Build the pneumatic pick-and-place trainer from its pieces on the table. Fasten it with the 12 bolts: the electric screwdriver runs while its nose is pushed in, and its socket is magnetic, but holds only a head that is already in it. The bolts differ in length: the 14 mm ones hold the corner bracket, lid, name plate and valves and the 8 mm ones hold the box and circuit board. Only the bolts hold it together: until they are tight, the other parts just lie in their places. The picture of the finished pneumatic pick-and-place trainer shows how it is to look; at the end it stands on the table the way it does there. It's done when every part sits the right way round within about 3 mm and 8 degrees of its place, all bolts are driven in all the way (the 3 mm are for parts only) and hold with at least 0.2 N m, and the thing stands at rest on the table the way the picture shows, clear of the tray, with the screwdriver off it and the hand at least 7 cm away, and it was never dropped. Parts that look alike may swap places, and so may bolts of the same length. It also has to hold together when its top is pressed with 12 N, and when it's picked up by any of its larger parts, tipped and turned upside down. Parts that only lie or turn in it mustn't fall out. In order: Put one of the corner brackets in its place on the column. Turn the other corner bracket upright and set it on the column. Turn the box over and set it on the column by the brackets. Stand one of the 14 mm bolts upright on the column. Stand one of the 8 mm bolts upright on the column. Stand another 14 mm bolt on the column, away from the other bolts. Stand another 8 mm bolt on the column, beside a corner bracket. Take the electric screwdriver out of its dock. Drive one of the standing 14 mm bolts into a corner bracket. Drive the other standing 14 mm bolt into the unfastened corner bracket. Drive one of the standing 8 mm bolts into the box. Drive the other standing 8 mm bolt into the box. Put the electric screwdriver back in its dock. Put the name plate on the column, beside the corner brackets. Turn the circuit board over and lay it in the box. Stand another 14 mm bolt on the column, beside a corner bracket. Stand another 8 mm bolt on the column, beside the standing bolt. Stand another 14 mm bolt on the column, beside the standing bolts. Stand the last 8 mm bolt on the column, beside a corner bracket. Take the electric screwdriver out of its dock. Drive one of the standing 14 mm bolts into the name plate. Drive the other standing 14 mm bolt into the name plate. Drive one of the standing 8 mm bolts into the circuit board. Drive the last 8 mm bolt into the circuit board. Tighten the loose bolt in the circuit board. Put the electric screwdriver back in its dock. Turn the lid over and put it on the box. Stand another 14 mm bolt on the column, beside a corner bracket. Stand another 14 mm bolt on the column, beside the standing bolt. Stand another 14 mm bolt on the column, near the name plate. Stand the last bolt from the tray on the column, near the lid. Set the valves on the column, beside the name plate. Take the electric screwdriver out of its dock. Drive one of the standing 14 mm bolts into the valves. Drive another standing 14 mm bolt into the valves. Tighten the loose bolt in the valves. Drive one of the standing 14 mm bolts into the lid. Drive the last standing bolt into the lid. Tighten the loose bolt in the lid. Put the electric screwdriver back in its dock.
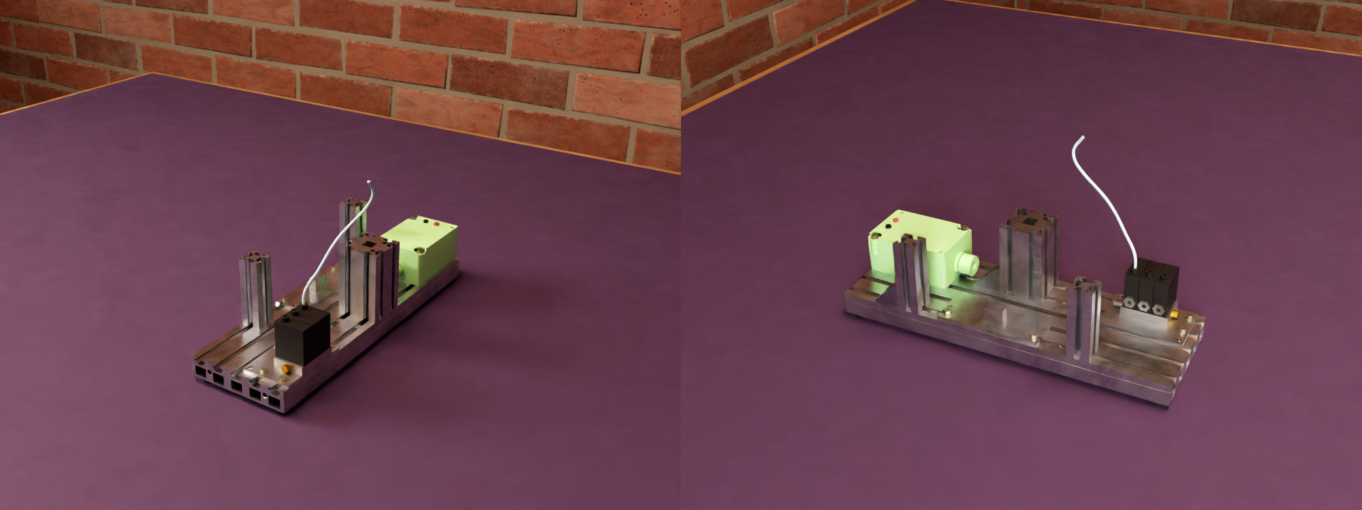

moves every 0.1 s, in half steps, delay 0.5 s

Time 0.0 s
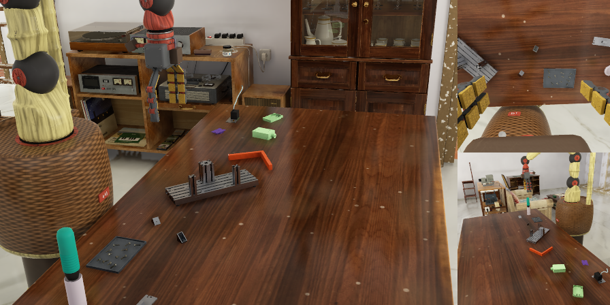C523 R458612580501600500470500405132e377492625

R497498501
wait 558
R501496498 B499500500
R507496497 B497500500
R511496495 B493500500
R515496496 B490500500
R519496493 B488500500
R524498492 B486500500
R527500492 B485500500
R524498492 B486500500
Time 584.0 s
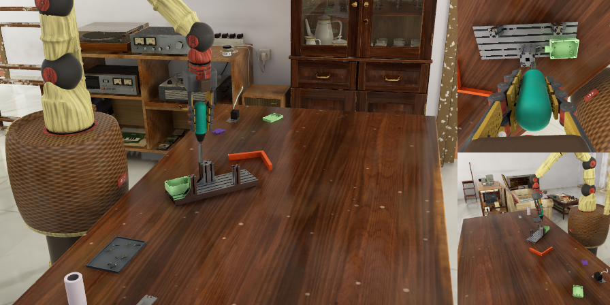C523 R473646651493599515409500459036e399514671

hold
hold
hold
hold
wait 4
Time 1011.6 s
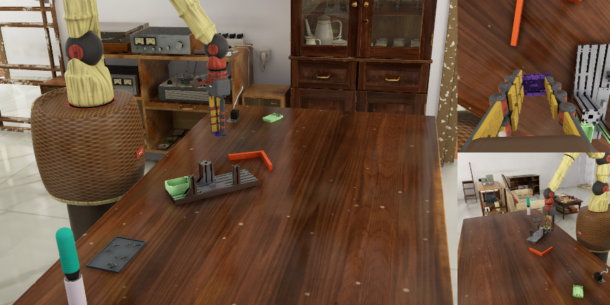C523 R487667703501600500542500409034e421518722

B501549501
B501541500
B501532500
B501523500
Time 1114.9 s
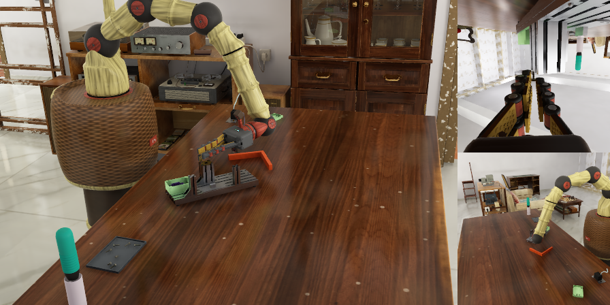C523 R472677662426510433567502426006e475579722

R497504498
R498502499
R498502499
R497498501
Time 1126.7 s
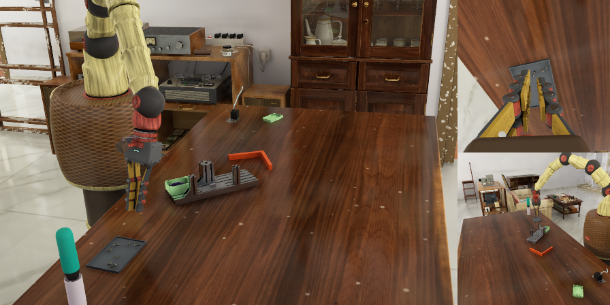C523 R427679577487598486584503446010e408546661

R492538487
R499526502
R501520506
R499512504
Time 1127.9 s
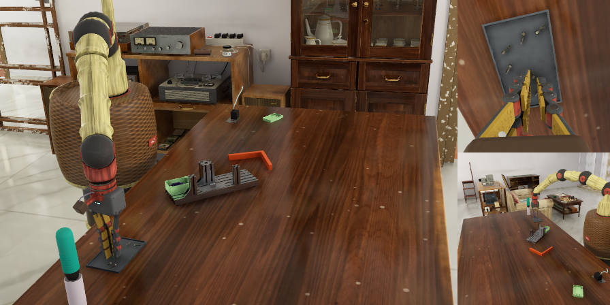C523 R416696556501600502586500450010e398576645

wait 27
R501500503
R499508504500496500500
R499512504
hold
hold
hold
R499496504
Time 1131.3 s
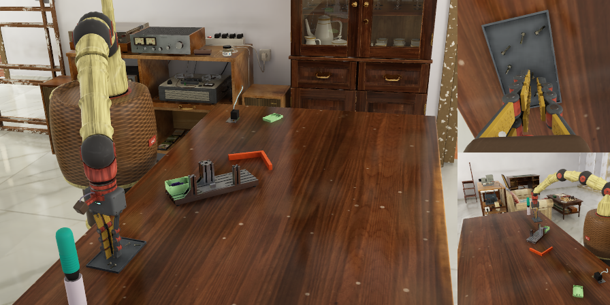C523 R416697556501600502587500451010e398577645

hold
hold
hold
hold
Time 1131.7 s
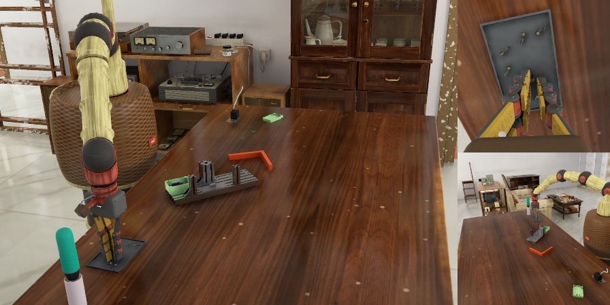C523 R416698556501600502587500451010e398578645

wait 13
R499496502
R497498501
R497500501
hold
R499498502
R498500503
hold
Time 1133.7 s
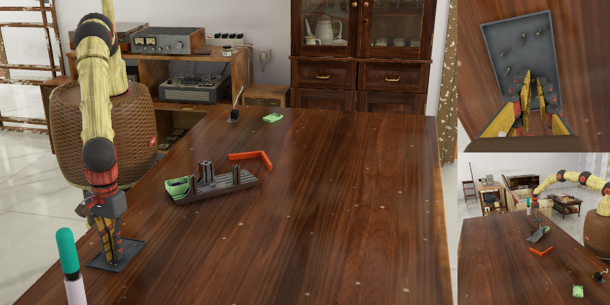C523 R416699556501600502587500451010e399578645

R498496503
hold
hold
hold
hold
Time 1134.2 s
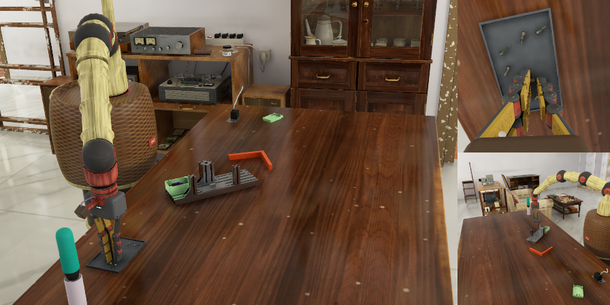C523 R416699556501600502587500451010e398579645

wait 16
R499496504500500500495
R499496504500500500495
R499496504498500499497
R499496502498500499504
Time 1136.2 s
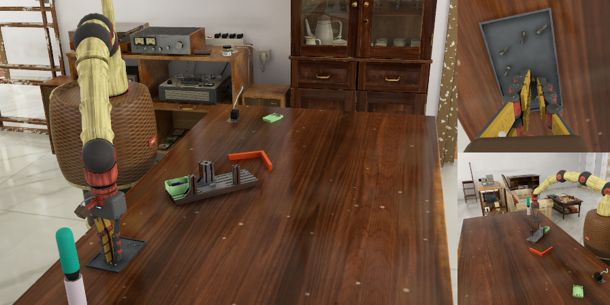C523 R416699556501600502587500451010e398578645

hold
R498496503500500500506
hold
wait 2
R499496502
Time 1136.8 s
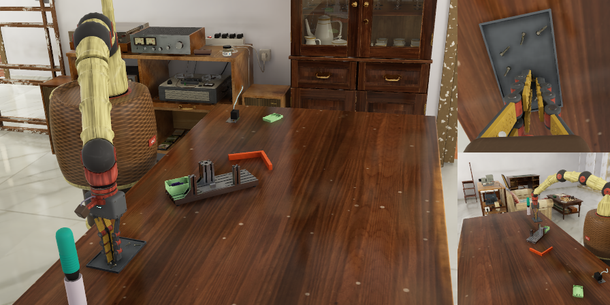C523 R416699556502600502587499451007e398578645

hold
hold
hold
hold
hold
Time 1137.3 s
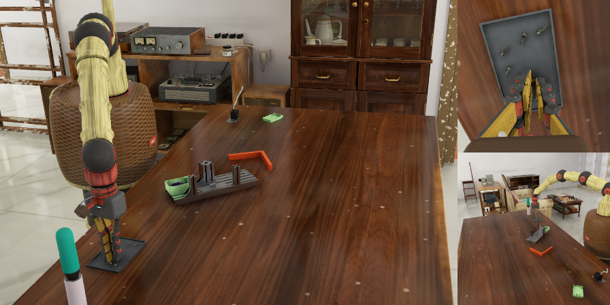C523 R416699556501600502587499451007e398578645

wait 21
R498490503
R498472503
R502454508499500502500
R515448539493502507500
R529454572488504511500
R539456597479504517500
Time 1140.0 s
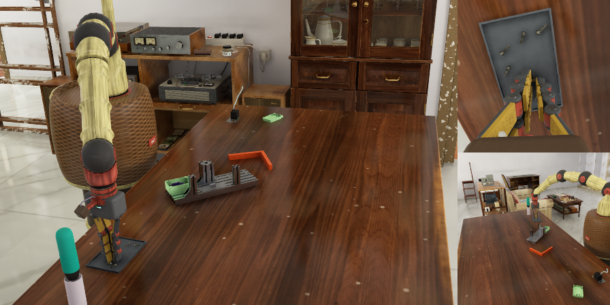C523 R416699556501600502587499451007e398578645

R541458604475506520500
R542464607474508521500
R540470606476508522500
R540474603475508524500
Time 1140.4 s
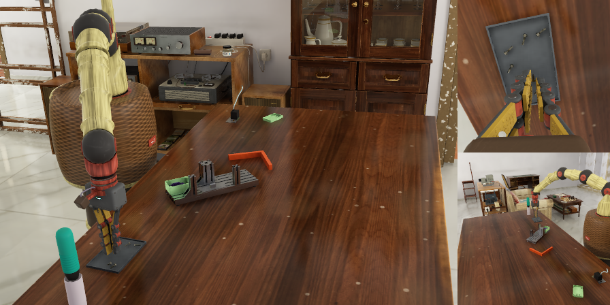C523 R418692560499600498587500451007e401563651

R543474602475508524500
R543474602473510523500
R541474601473510523500
R538478602473508523500
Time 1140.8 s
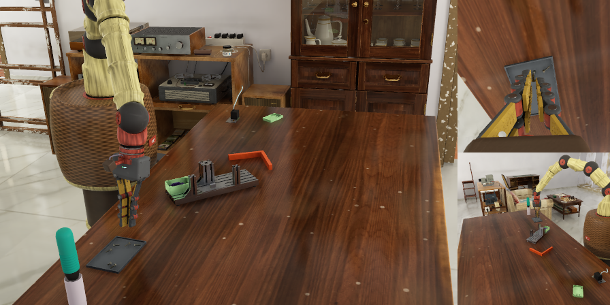C523 R427684582485597480584502446007e412542667

R535480602473508523500
R534482601473510523500
R534482601473510523500
R538484602473510523500
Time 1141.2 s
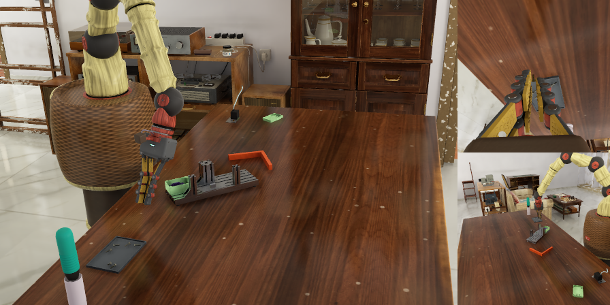C523 R435680603469588464581504441007e424536684

R540484606473510523500
R541488604473510523500
R541490604473510523500
R541494604473510523500
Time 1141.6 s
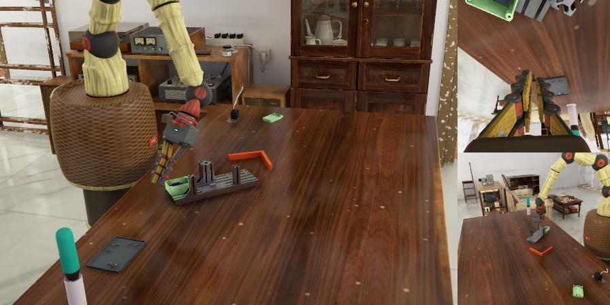C523 R444676626452571449576505435007e437538698

R542494607473510523500
R545494606474508521500
R550494602478508519500
R551498589485506512500
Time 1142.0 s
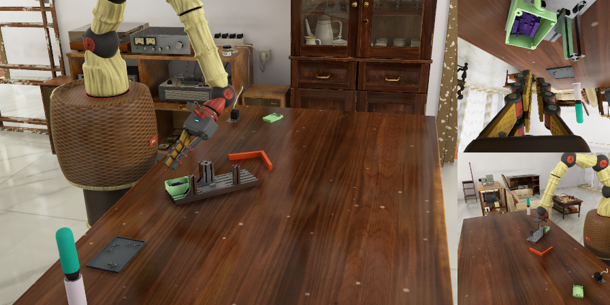C523 R452674644441554440572503431007e452545711

R548504572
R532508535
R515510503
R501508488
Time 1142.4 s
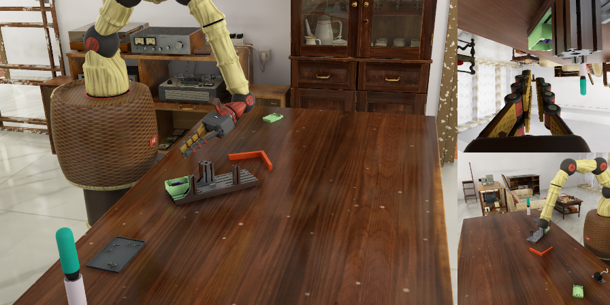C523 R463672668431531435568500427007e466558726

hold
hold
hold
hold
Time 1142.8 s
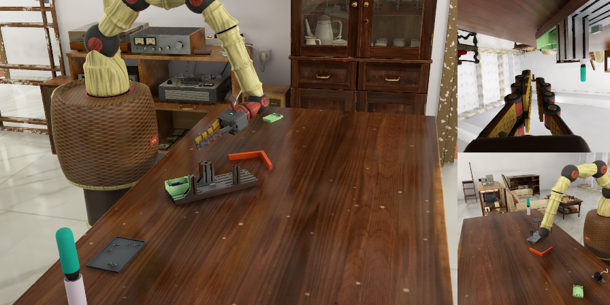C523 R470674677429527435567499426007e471563731

hold
hold
hold
hold
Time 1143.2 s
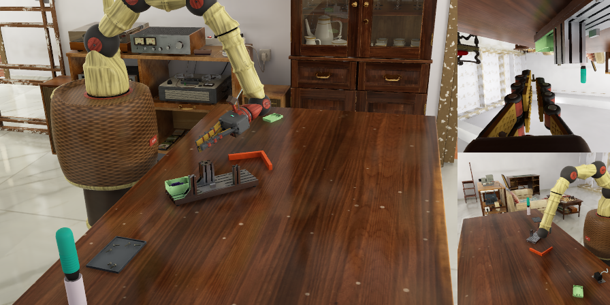C523 R470674676429527435567499426007e471564731

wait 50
R500498493
R507498478
R515498462
R520498451501500498500
R518502452
R514510461
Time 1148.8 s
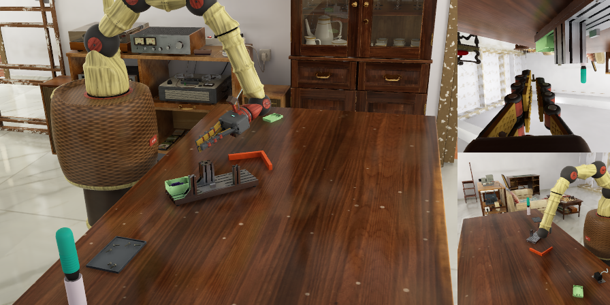C523 R470675676429527435567499426007e471564731

R509512475
R505508489
hold
hold
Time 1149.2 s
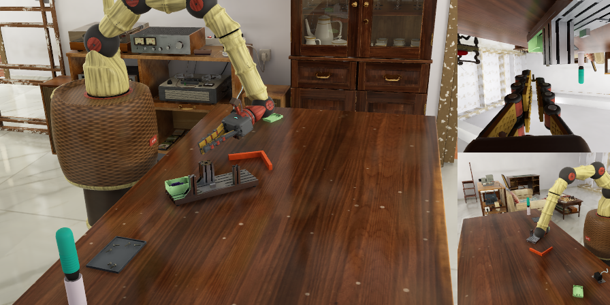C523 R474675667428528436566499425007e471566725

hold
hold
hold
hold
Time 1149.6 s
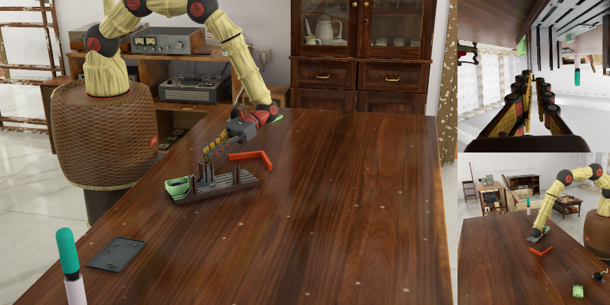C523 R476677664429528436567499426007e472569724

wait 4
R497500501
R497502501
R500502500
R500502500
hold
R497500501
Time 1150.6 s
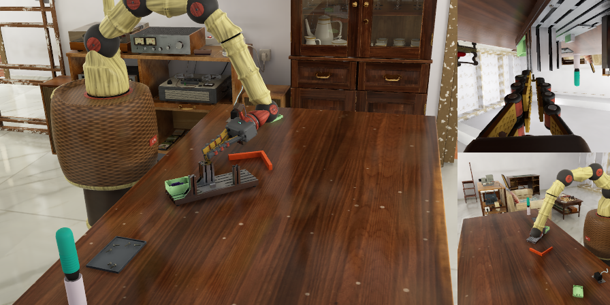C523 R476677664429528435567499426007e472569724

R497500501
R496502499
hold
R498498499
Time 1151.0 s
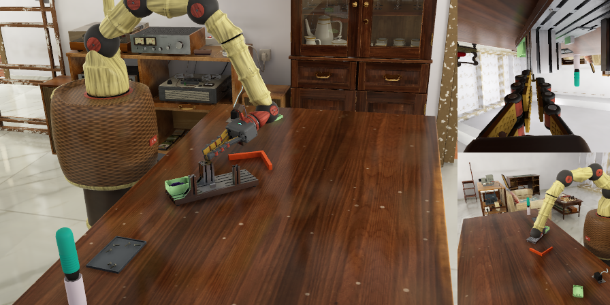C523 R476678664429528436567499426007e472570724

R500500500
R498502499
R498502499
R498498499
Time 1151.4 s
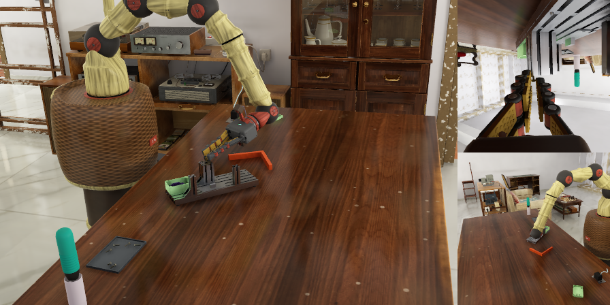C523 R476679664429528435567499426007e473571724

hold
hold
hold
hold
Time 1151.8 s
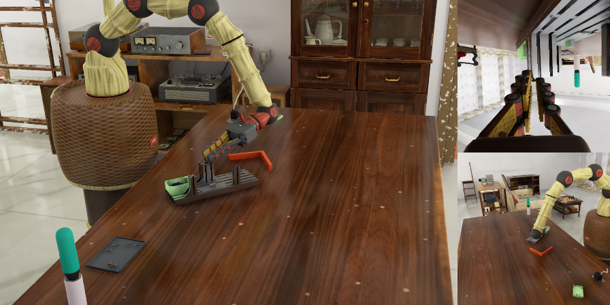C523 R476680664429528435567499426007e473571724

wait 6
R499496497
R501496498
R503496499
R503496502500500500500
hold
hold
hold
hold
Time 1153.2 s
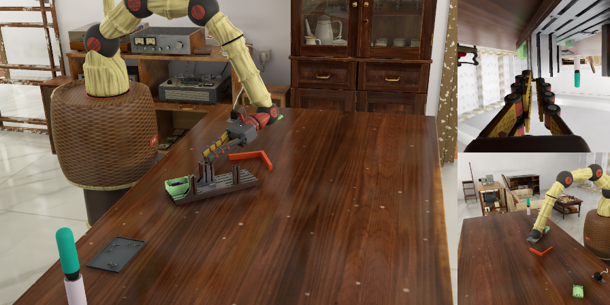C523 R476679664429528436567500426007e473571724

hold
hold
hold
hold
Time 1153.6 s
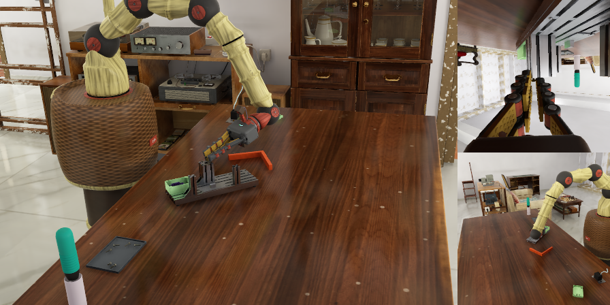C523 R477679664429528436567500426007e473571724

hold
hold
R500498500500500500514
R500498500500500500506
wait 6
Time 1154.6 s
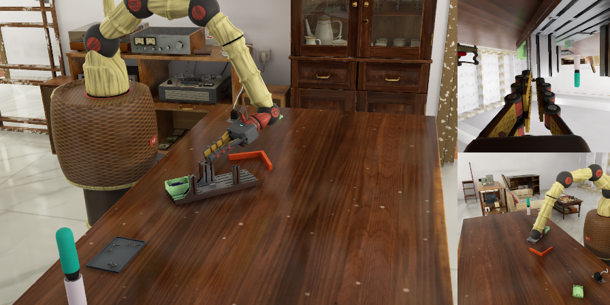C523 R477679664428528436567500426008e473572724

hold
hold
hold
hold
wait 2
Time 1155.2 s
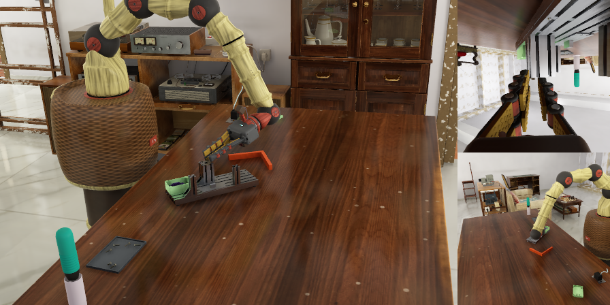C523 R477679665429528436567500426013e473572724

hold
hold
hold
hold
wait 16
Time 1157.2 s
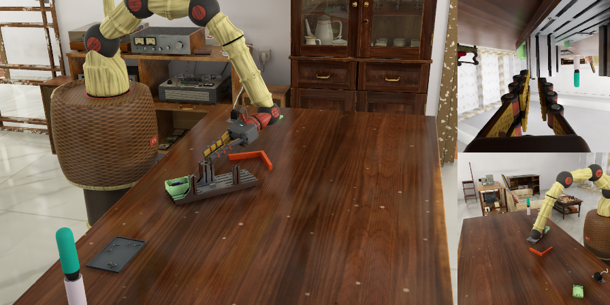C523 R477679665429528436567500426013e473572724

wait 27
R499486504
R502474508
R492468494502502497500
R474474473503502495500
R457480442507506486500
R446488421514512476503
R440492413518516469503
R436500415519516467503
R436500415519516467503
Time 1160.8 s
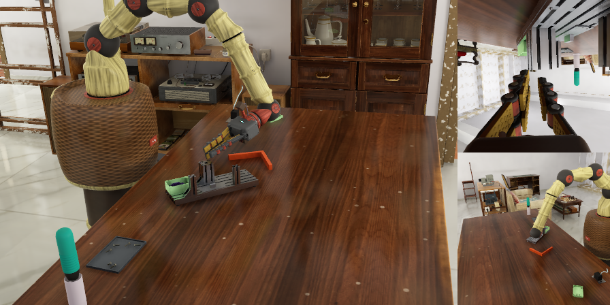C523 R476675664429529436566499425013e471566723

R433500413519516467503
R431502411518516466495
R431506411518514466500
R431508411518514466500
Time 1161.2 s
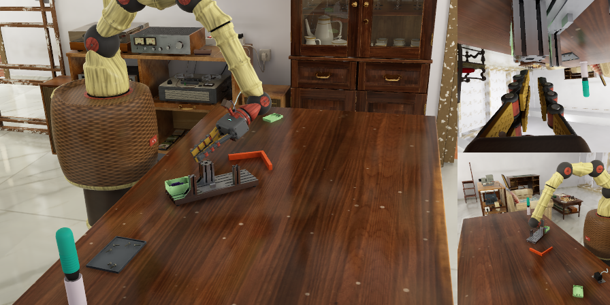C523 R464674647431550448558496419013e459553710

R433506410517516468505
R433508410518516469500
R437510410518514466500
R436512412518514466500
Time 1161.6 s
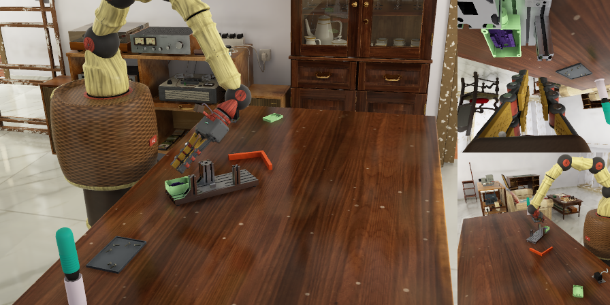C523 R451675628440571464547495412015e443544695

R436514415517516468500
R439518414517516468500
R443522412517516468500
R441524411517514468500
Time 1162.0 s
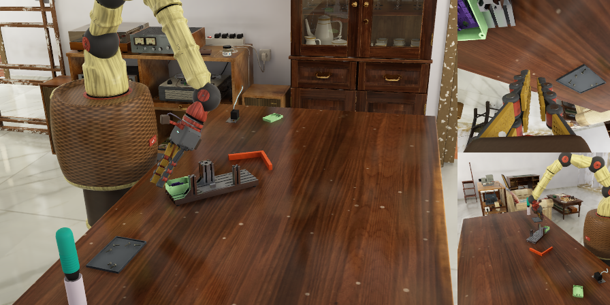C523 R439677612453585478537497407010e427542681

R440528413514512471500
R442534421508508481500
R450538434503504492500
R468536462
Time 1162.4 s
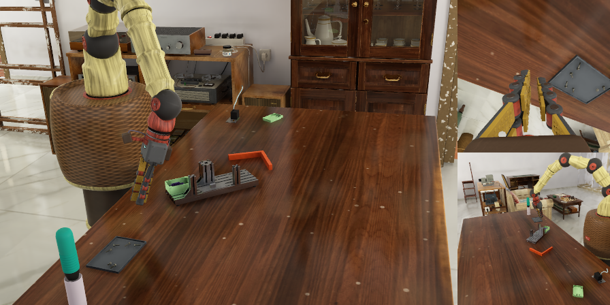C523 R426682591475597496524503403010e413547666

R487530487
R499520502
R501516503
hold
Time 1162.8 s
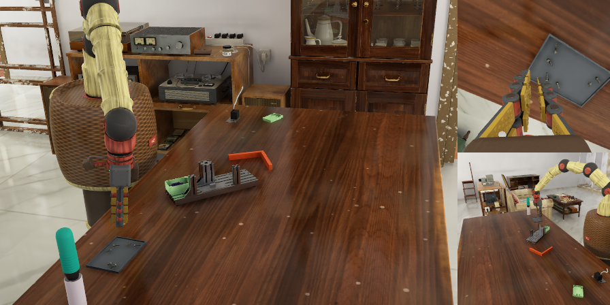C523 R416688575489599505519507402010e401562653

R499502502
hold
hold
hold
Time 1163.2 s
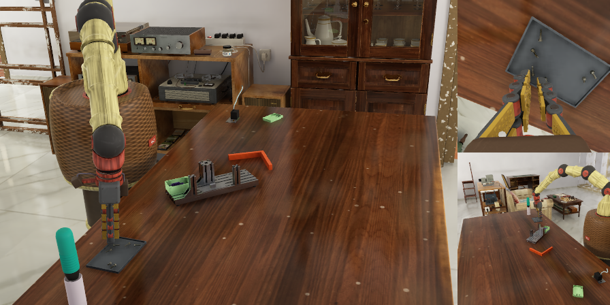C523 R413695571489599505519507402010e401567651

hold
hold
hold
hold
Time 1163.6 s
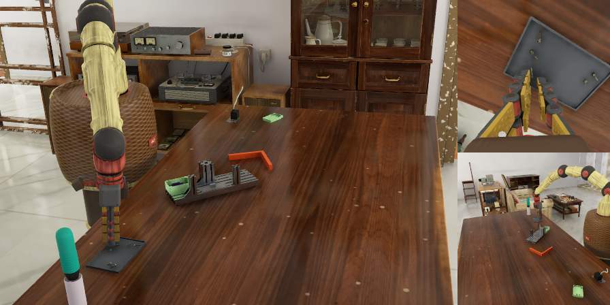C523 R413696571489599505519507402010e401567651

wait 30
R498500506498496499500
R499504509498492499500
R497504508
R498500506
hold
hold
hold
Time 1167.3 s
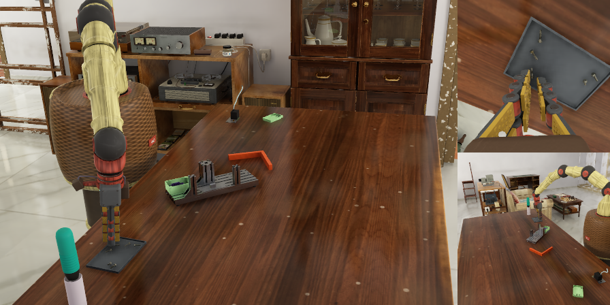C523 R413696571489599504521506402010e401567651

hold
hold
hold
hold
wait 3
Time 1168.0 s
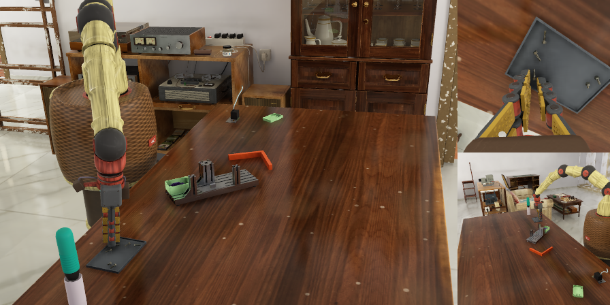C523 R413697572489599504522506403010e401567651

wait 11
R499500502
R501504503
R501506503
R501502503
R499500502
R499500504
R499496502
hold
hold
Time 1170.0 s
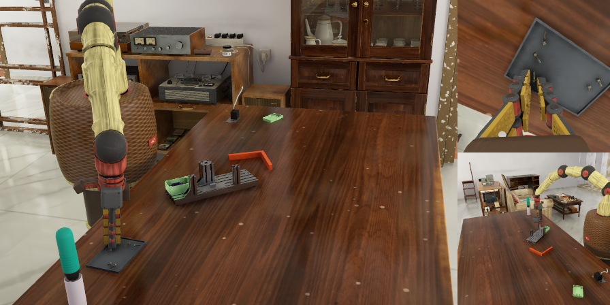C523 R413698572489599504522506403010e401568651

R498496503
hold
hold
hold
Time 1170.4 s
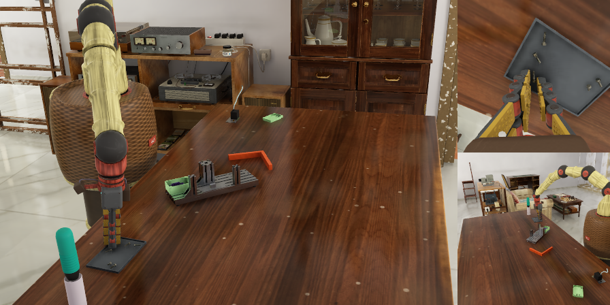C523 R413698572489599504522506403010e401568651

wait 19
R499496504500500500497
hold
hold
hold
hold
R499496502500500500497
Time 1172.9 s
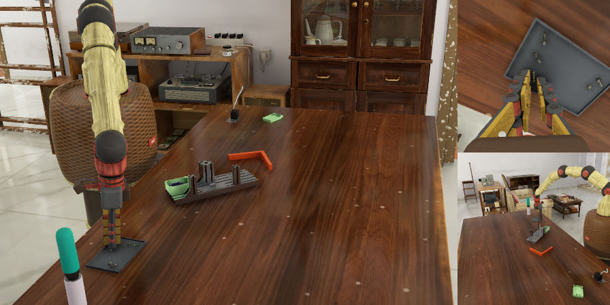C523 R413698572489599504522506403010e401568651

hold
hold
hold
hold
